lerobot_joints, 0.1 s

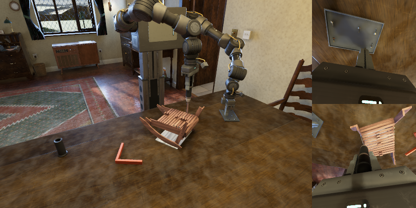R joints 105 0 -121 85 -59 18 -35, 546 -42 294, 0 1 -100, 50 -87 0, 31. L joints 64 28 -97 66 -62 -13 8, 541 277 39, 1 -1 -100, 88 -48 1, 2. Torso joints 869. Base. Camera 1287 -552 657, -81 34 -47, 40 92 -2
{"right_j1.pos": 105.1, "right_j2.pos": 0.3, "right_j3.pos": -121.4, "right_j4.pos": 84.8, "right_j5.pos": -59.5, "right_j6.pos": 17.6, "right_j7.pos": -34.9, "right_grip.pos": 28, "left_j1.pos": 63.5, "left_j2.pos": 27.8, "left_j3.pos": -97.3, "left_j4.pos": 65.9, "left_j5.pos": -61.7, "left_j6.pos": -13.2, "left_j7.pos": 7.6, "left_grip.pos": 2, "t1.pos": 869.0, "forward.pos": 0.0, "left.pos": 0.0, "turn_left.pos": 0.0}

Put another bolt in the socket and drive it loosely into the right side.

{"right_j1.pos": 104.3, "right_j2.pos": 9.4, "right_j3.pos": -119.7, "right_j4.pos": 92.1, "right_j5.pos": -54.5, "right_j6.pos": 12.9, "right_j7.pos": -36.1, "right_grip.pos": 0, "left_j1.pos": 64.7, "left_j2.pos": 32.0, "left_j3.pos": -97.5, "left_j4.pos": 76.2, "left_j5.pos": -58.3, "left_j6.pos": -14.4, "left_j7.pos": -0.1, "left_grip.pos": 0, "t1.pos": 868.8, "forward.pos": 0.0, "left.pos": 0.0, "turn_left.pos": 0.0}
